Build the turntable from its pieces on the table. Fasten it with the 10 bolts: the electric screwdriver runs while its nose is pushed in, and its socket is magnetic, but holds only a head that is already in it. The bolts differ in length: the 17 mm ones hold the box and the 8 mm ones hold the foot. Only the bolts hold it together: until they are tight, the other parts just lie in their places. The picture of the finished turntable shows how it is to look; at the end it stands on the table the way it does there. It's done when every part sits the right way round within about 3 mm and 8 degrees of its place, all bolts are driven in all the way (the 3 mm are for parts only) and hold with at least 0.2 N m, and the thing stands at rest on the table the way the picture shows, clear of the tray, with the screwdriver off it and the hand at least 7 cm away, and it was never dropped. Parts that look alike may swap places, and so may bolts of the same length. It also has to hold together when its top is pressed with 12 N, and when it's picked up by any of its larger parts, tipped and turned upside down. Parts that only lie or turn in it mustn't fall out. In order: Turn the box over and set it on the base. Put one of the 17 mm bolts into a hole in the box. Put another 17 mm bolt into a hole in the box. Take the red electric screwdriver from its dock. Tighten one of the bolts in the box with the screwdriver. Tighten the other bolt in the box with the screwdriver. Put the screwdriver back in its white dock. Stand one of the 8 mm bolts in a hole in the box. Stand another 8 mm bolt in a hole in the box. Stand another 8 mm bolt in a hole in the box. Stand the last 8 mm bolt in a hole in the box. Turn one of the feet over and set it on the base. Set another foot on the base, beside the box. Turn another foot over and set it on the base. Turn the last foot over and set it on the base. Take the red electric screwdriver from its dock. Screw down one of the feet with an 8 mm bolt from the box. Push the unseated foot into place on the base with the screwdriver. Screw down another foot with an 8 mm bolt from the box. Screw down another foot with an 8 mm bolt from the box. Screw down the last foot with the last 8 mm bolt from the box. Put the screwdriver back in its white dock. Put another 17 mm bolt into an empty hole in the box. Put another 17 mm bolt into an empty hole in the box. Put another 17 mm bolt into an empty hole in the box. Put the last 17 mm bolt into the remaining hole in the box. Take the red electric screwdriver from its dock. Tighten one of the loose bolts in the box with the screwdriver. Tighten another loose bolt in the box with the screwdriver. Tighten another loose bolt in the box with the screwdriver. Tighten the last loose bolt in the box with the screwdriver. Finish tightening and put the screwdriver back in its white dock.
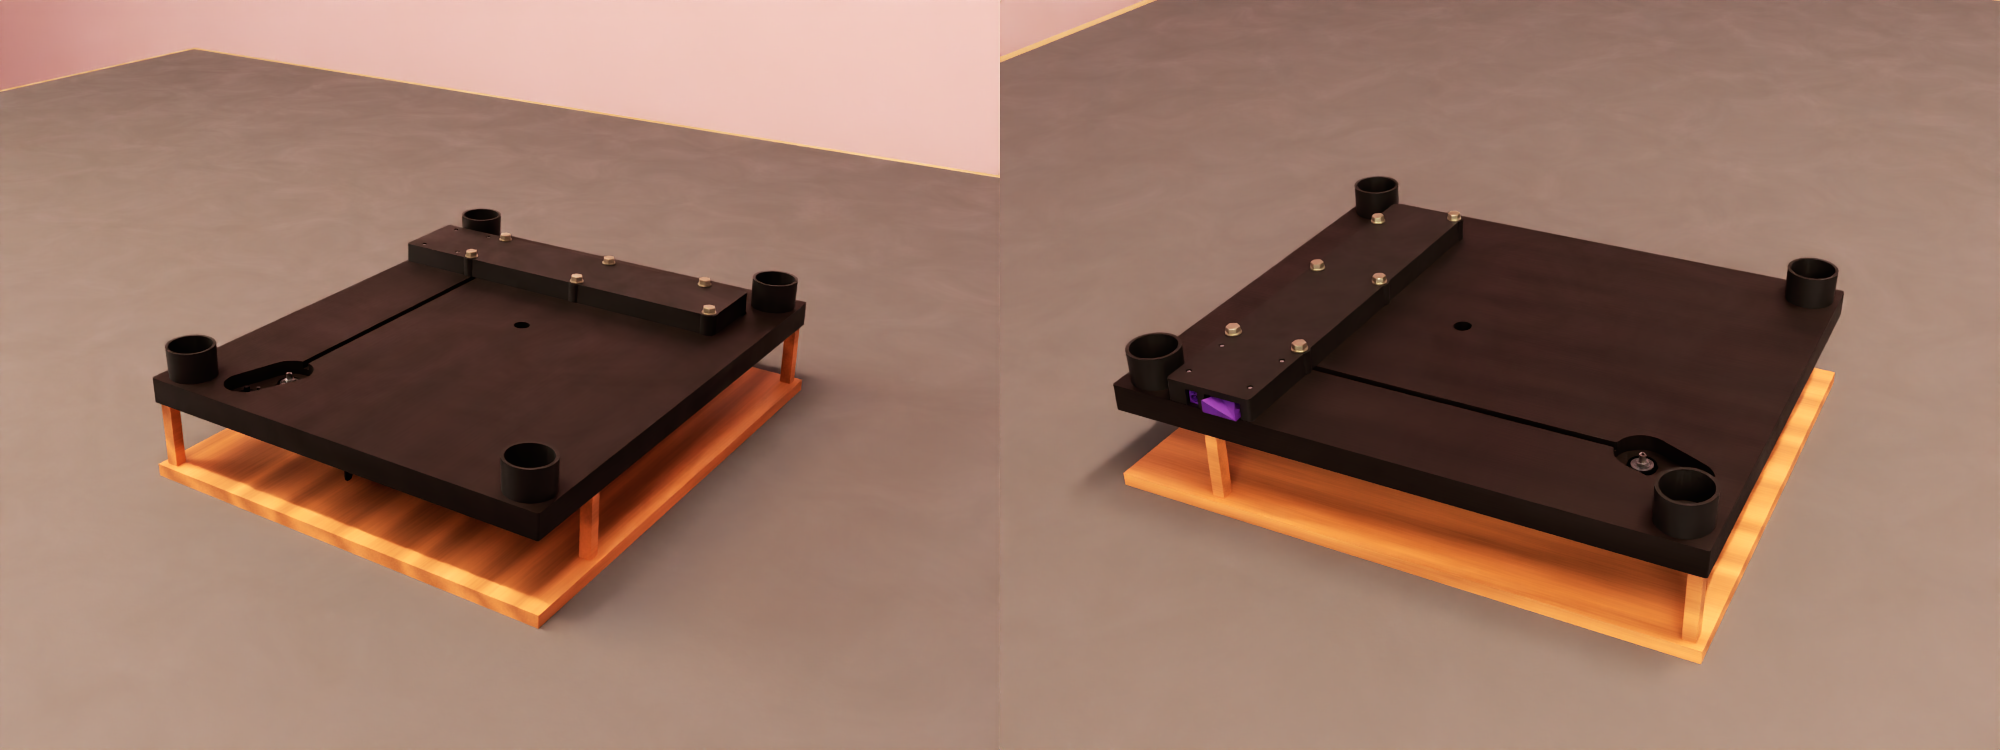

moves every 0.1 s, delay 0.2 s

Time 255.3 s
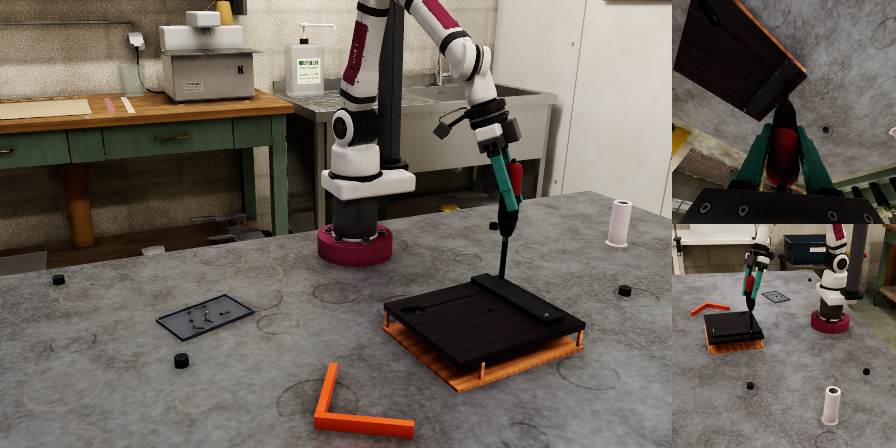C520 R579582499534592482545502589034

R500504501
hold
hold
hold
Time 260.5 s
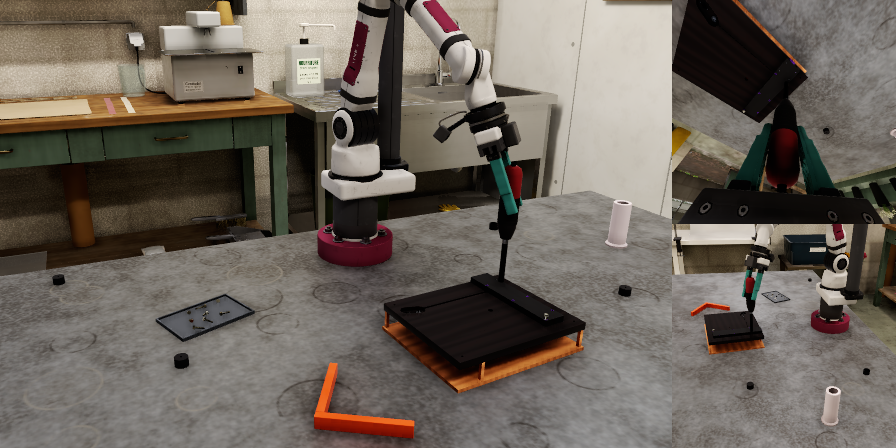C520 R579583499534592481545502589034

hold
hold
hold
hold
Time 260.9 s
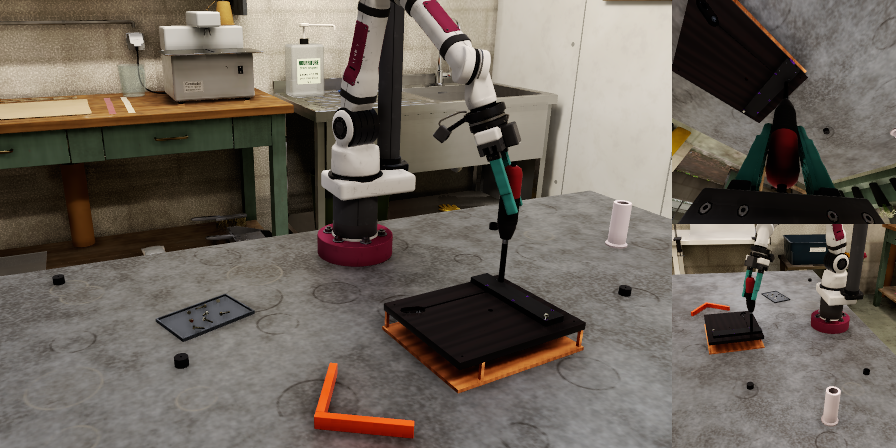C520 R579583499534592481545502589034

hold
hold
hold
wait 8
R500502500500499500500
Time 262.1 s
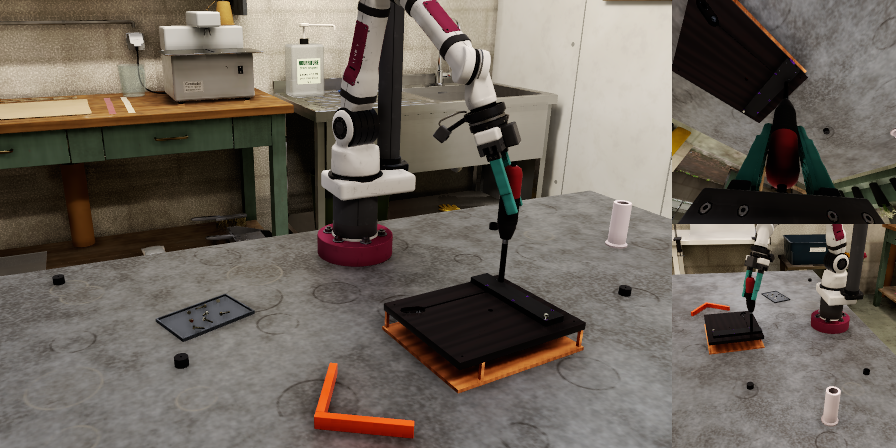C520 R579583499534592481545502589034

R500501500500498500500
R500500501500498500500
R500499501500498500500
R500498501500498500500
R500498501
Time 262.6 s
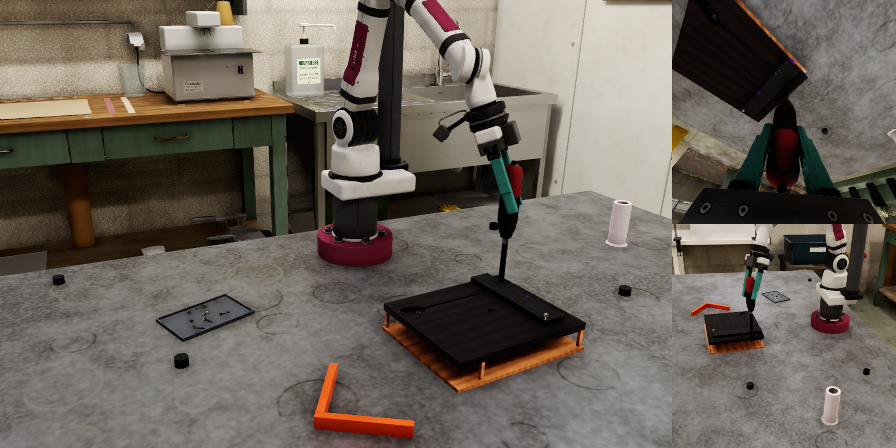C520 R579583499534592482543502590034

R500496500
R500494500
R500493500
R500495500
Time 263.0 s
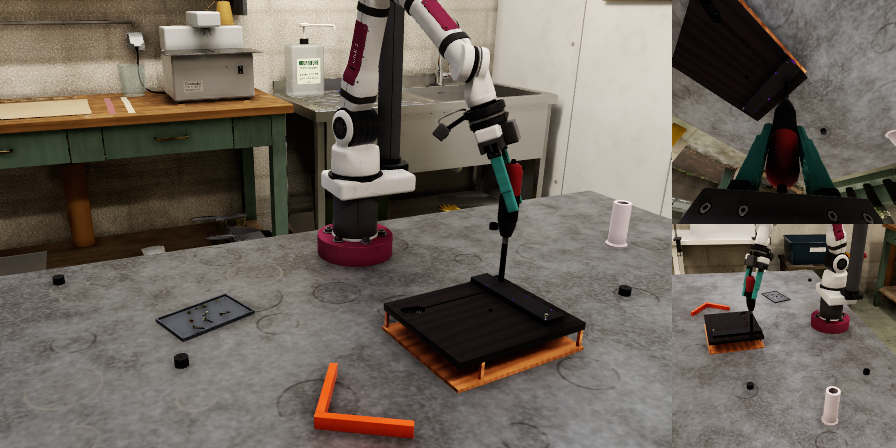C520 R579582499534592483541502591034

hold
hold
hold
hold
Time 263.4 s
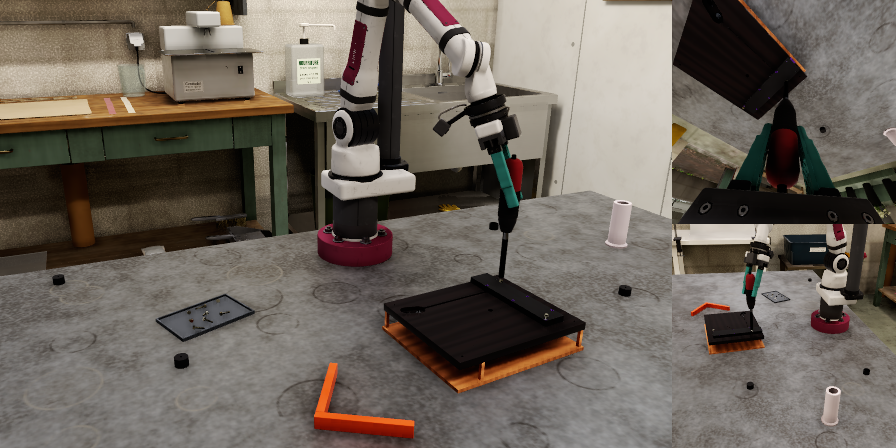C520 R579580499534592483541502591034

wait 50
R500495498
R501492495
R505490486500502500500
R509490475499504500500
R512493463499506500500
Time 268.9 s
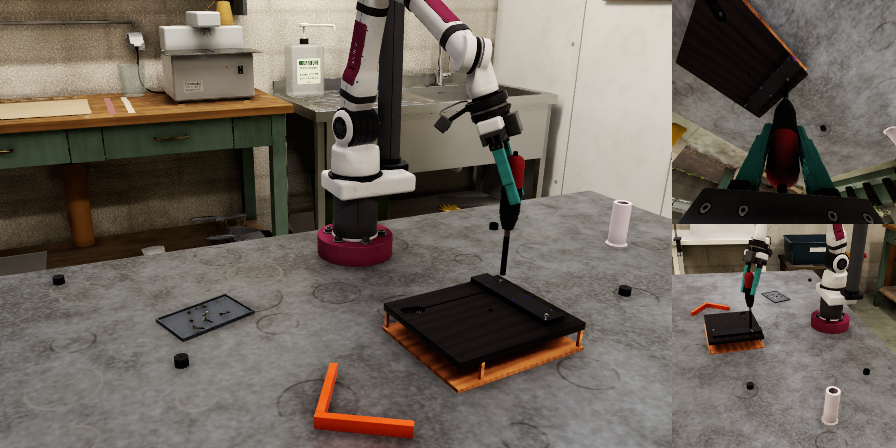C520 R579578497534592483541502591034

R513496454500507500500
R512498450499507500500
R510499452498507499500
R507502460498506499500
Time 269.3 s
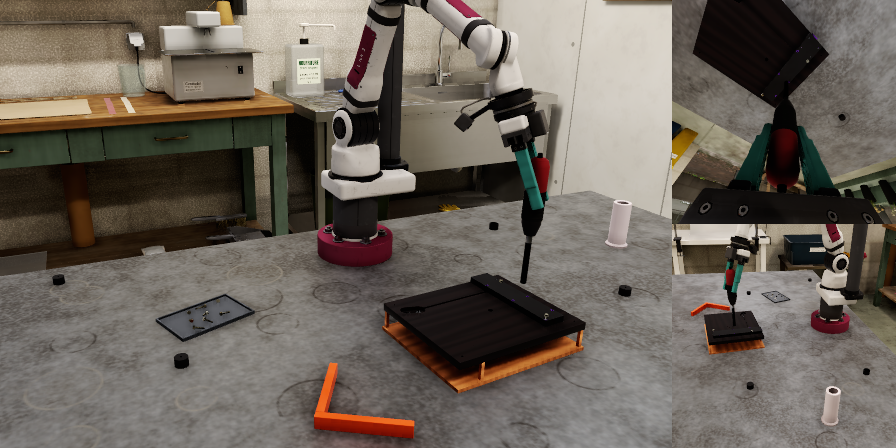C520 R584576480532593481549501587034

R504504470499504499500
R503504482
R501503493499501500500
hold
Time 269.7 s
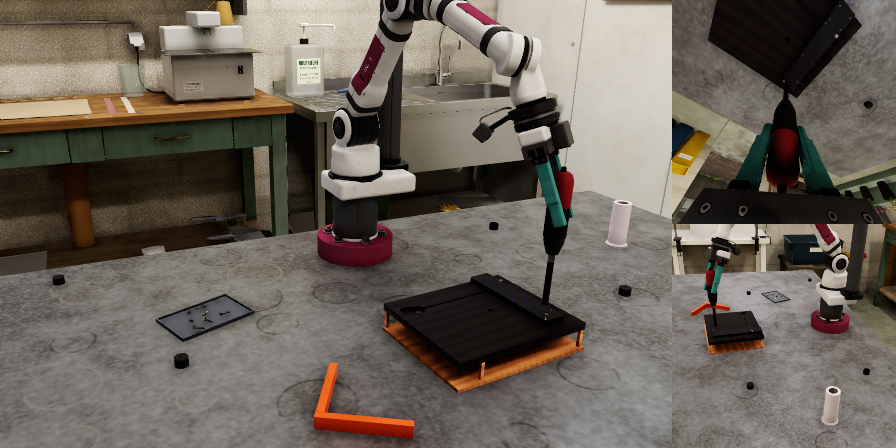C520 R587577464531592478555502583034

hold
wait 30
R500500500
R500503499
R500505498501500500500
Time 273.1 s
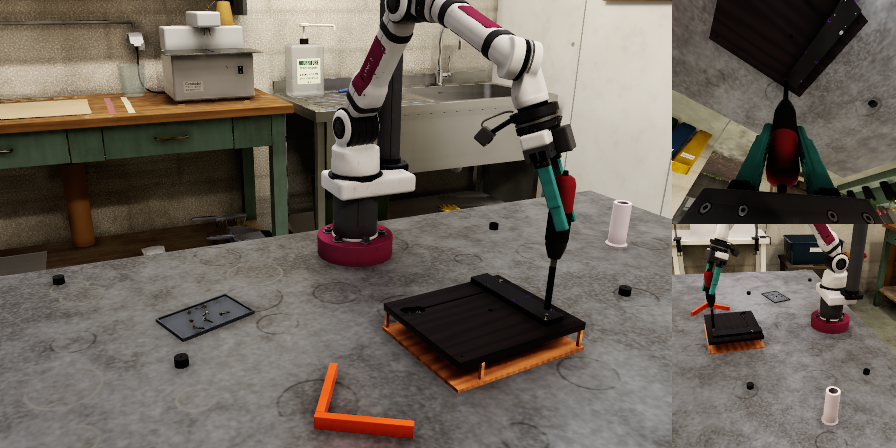C520 R587578464531592477556502583034

R500504499
hold
hold
hold
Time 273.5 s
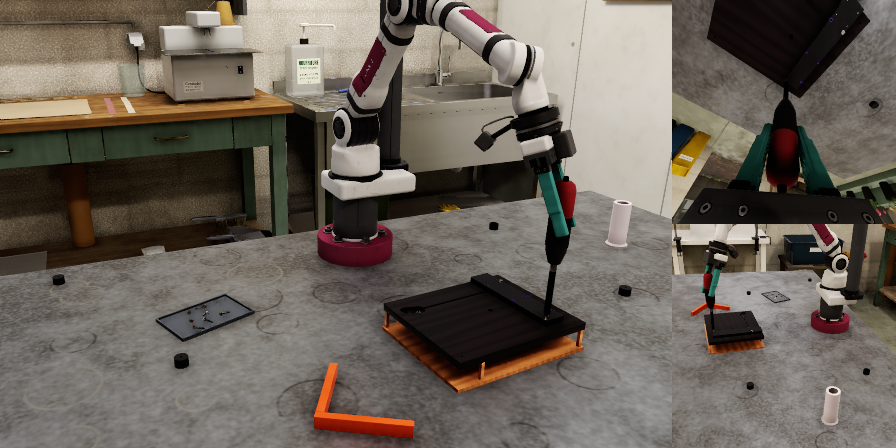C520 R587580463531593478556502583034

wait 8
R499500500
R499501500
R500502500
R500502500
R500503500
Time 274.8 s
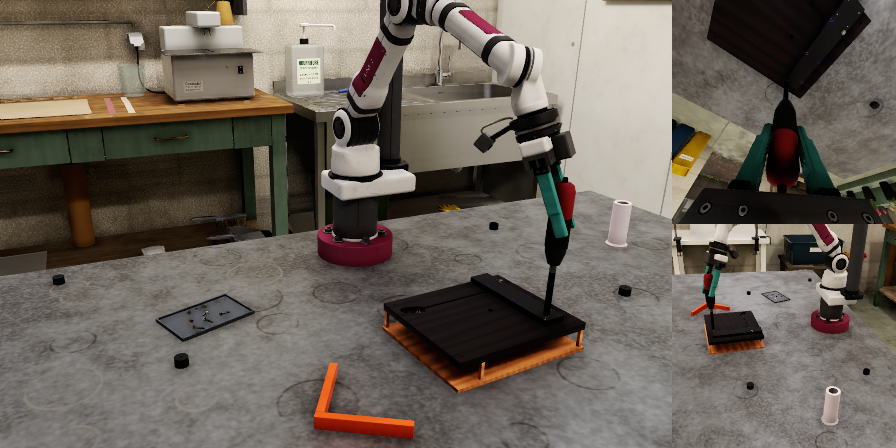C520 R587580463531592477556502583034

R500504501
hold
R500503500
R500504500
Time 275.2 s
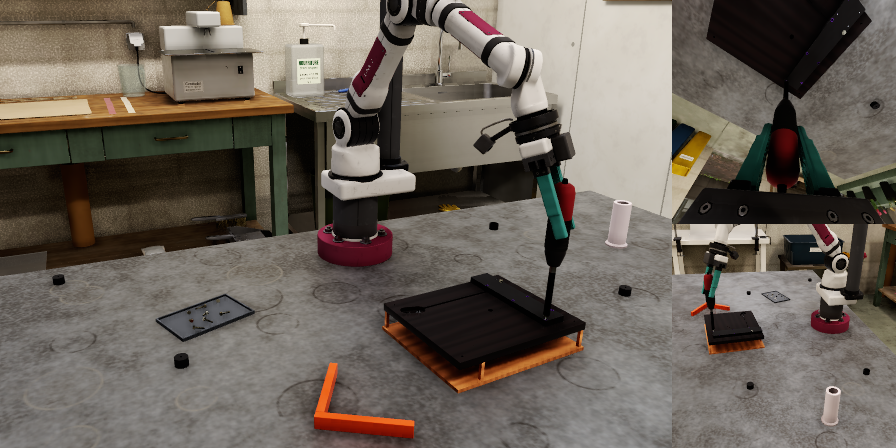C520 R587581463531592477556502583034

R500504500
R500504500
R500504500
R500504500
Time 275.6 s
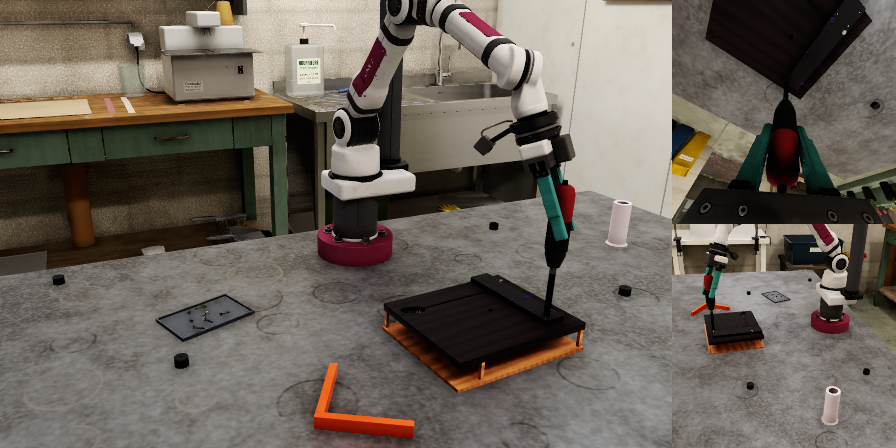C520 R587581463531592477556502583034

hold
hold
R500504500
hold
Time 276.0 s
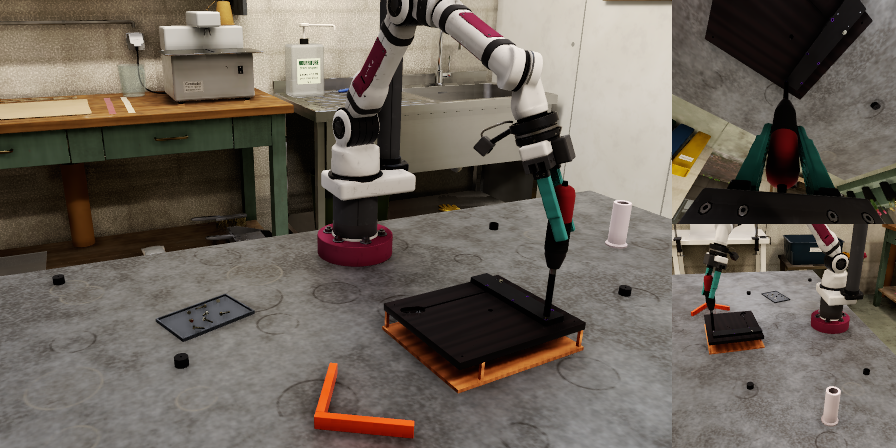C520 R587582463531592477556502583034

hold
hold
hold
hold
